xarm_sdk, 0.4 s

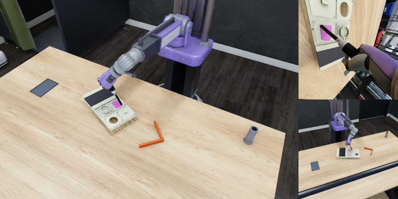R 677 -136 165, -39 -72 -57, 87 -8 -49, 0, tips 36 65 102, 19 31 74, 5 29 74, -8 26 70, -18 29 65. Base. Camera 1409 559 1021, -61 -35 -71, -50 87 1
arm.set_servo_cartesian([676.9, -135.7, 165.0, -139.7, 41.2, 114.1])
arm.set_gripper_position(0)
arm.move_thumb(35.8, 65.4, 101.6)
arm.move_index(19.1, 31.4, 73.9)
arm.move_middle(5.5, 28.6, 74.3)
arm.move_ring(-7.7, 25.9, 69.8)
arm.move_little(-18.1, 29.2, 64.6)
base.move(0.0, 0.0, 0.0)

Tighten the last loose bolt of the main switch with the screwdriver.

arm.set_servo_cartesian([677.1, -135.4, 168.1, -139.9, 41.3, 113.9])
arm.move_thumb(33.8, 68.8, 100.0)
arm.move_index(19.9, 31.4, 56.8)
arm.move_middle(5.5, 28.6, 74.1)
arm.move_ring(-7.9, 25.6, 68.5)
arm.move_little(-14.3, 29.3, 62.7)
